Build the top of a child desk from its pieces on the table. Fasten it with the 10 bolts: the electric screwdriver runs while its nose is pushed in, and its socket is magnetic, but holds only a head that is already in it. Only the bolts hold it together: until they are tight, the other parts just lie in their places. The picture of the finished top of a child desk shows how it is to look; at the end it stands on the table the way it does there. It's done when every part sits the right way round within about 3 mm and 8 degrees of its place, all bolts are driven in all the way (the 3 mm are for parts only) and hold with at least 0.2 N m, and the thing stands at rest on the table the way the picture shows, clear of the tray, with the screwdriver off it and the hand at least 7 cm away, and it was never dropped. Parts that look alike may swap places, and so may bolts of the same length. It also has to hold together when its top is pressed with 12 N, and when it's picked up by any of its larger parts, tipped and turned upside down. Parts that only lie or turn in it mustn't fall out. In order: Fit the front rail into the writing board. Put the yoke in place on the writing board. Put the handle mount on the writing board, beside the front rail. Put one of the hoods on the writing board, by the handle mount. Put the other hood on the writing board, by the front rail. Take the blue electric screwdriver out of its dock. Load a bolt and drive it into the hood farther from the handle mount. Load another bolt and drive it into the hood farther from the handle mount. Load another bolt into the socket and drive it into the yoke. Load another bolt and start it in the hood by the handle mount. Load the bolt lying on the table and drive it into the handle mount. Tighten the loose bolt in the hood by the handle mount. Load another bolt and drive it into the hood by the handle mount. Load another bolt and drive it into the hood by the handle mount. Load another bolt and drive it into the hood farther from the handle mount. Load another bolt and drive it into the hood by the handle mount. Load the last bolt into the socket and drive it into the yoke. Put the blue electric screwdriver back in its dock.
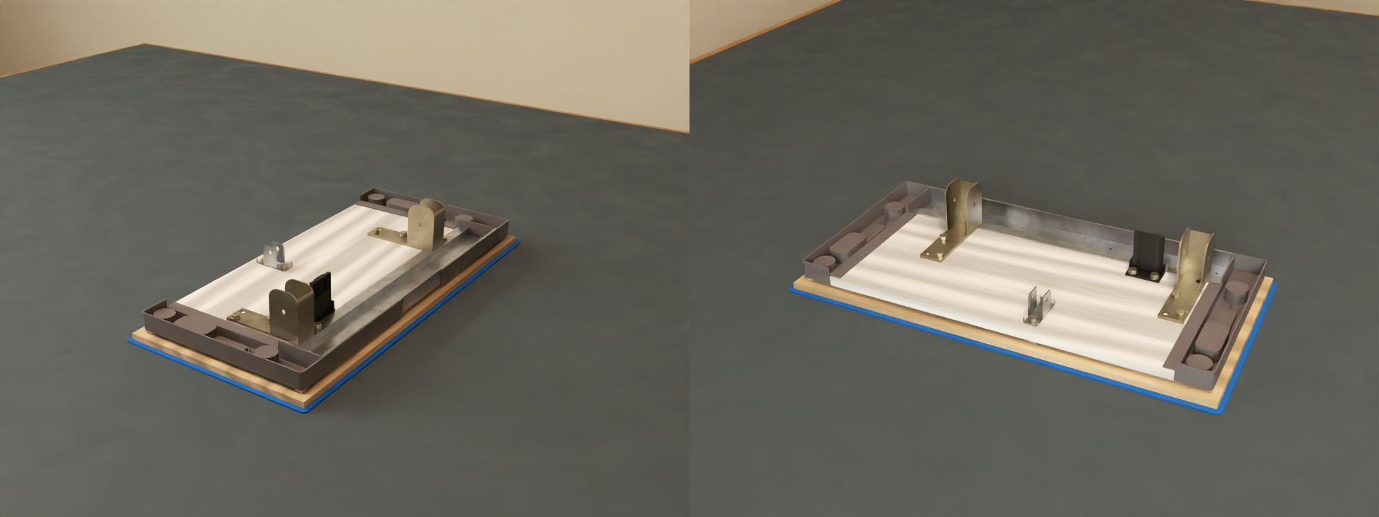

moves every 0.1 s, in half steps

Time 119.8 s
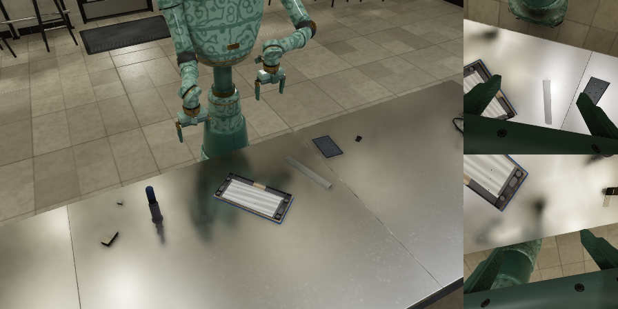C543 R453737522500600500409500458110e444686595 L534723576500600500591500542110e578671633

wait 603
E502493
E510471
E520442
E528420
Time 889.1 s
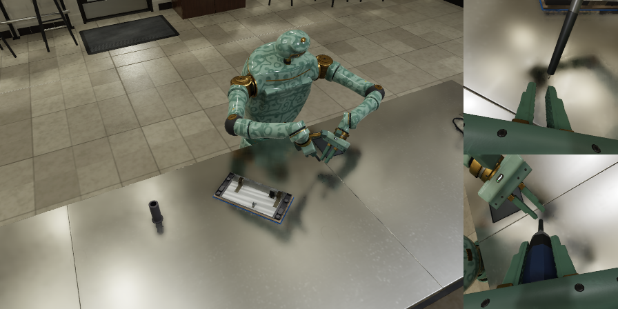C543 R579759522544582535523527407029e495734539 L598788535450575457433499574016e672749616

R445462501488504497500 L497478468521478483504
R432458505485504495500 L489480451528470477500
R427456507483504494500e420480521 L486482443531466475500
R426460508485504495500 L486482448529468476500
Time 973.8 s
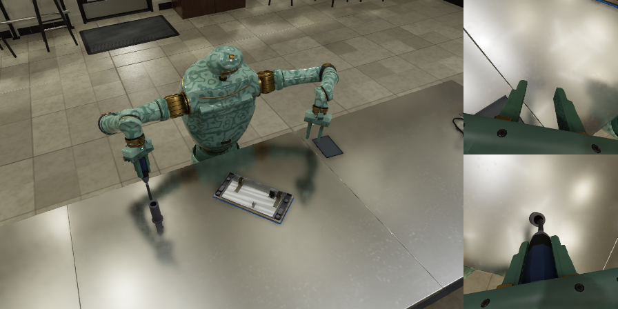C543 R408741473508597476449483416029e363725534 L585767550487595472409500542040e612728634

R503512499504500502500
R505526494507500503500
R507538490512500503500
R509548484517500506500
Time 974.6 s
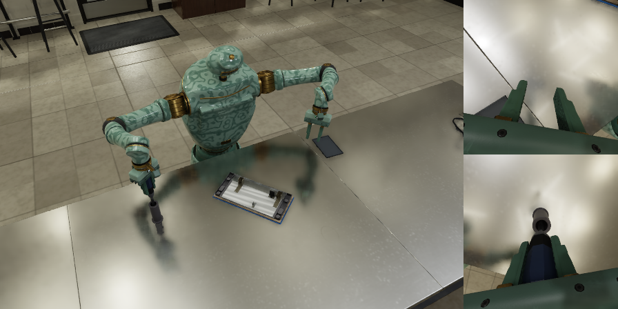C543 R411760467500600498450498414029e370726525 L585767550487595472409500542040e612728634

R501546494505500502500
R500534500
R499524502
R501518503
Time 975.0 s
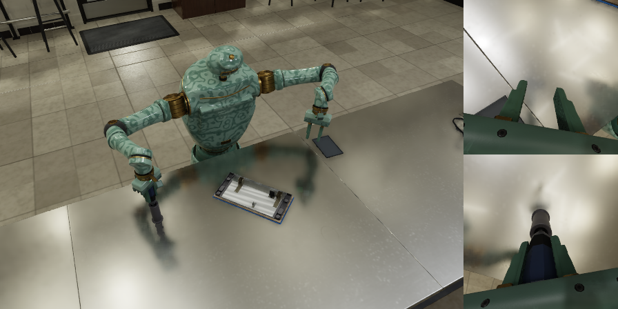C543 R412768466499600500450500414029e371728525 L585767550487595472409500542040e612728634

R501512503
R499508502
R499504502
R499502502
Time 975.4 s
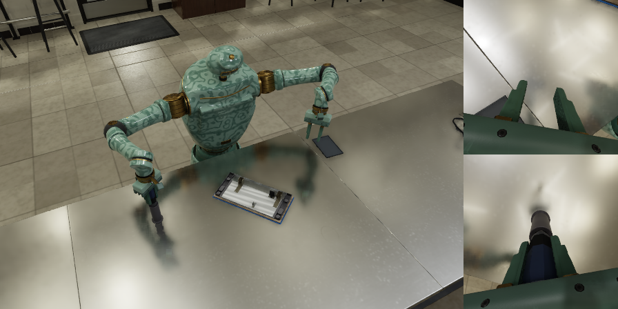C543 R412771466499600500450499414029e370729525 L585767550487595472409500542040e612728634

hold
hold
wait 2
R498500504500500500524
hold
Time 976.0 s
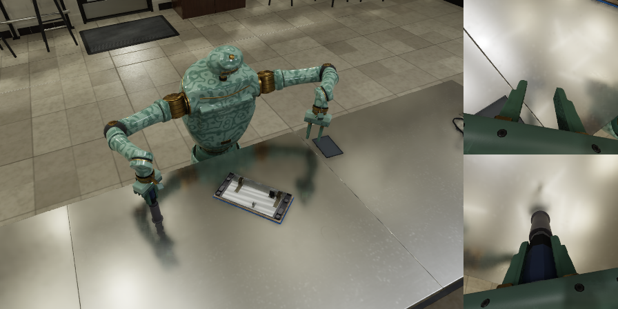C543 R412772466499600500450499414032e370730525 L585767550487595472409499542040e612728634

hold
hold
R500496500
R499492502
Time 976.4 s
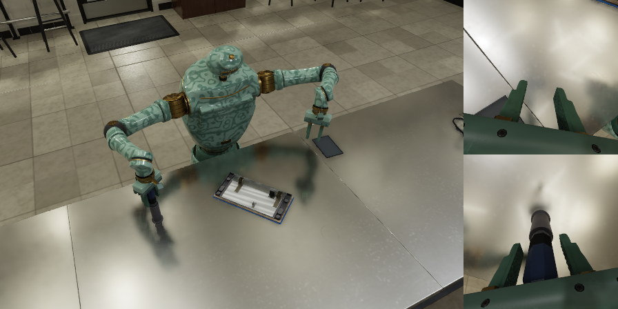C543 R412772467499600500450500414053e370730525 L585767550487595472409500542040e612728634

R499484502
R499472502
R500456500
R500440500
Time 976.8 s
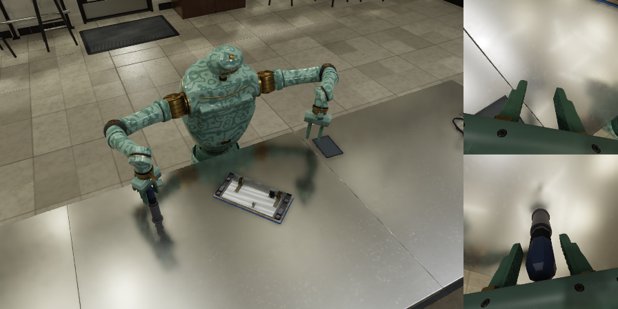C543 R411766467499600500450499414053e371728525 L585767550487595472409500542040e612728634

R499432502
R499432502
R499442502
R499460502
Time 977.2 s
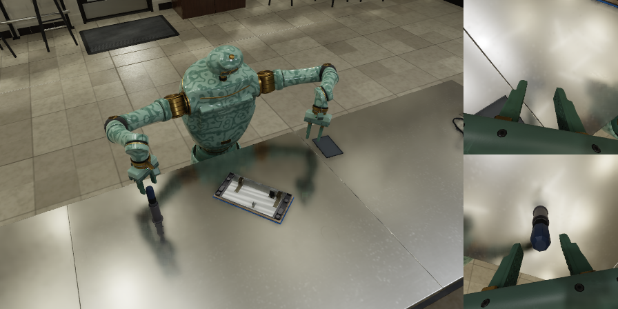C543 R411752467499600500450499414053e374722524 L585767550487595472409500542040e612728634

R498476499
hold
R499498502
hold
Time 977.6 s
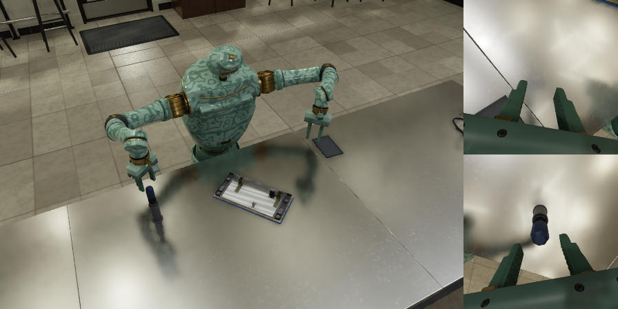C543 R411749467499600500450500414053e374720523 L585767550487595472409500542040e612728634

hold
hold
hold
hold
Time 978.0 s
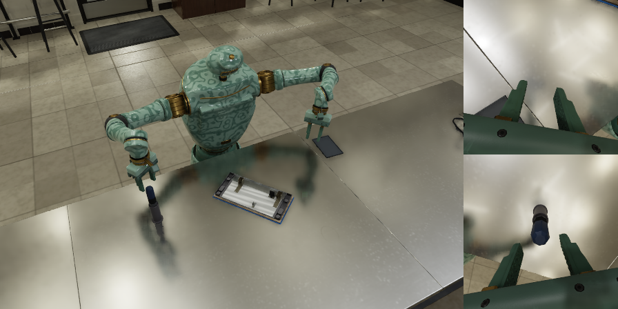C543 R411749467499600500450499414053e374720523 L585767550487595472409500542040e612728634

hold
hold
hold
hold
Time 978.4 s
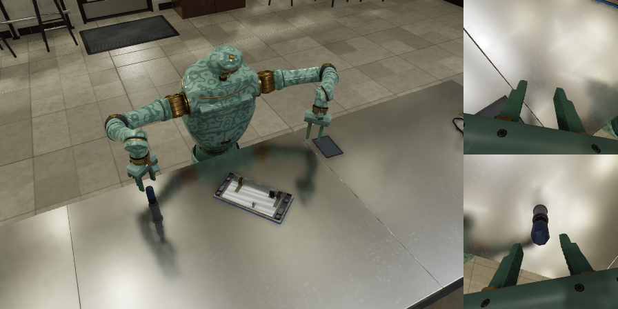C543 R411749467499600500450499414053e374720523 L585767550487595472409500542040e612728634

done
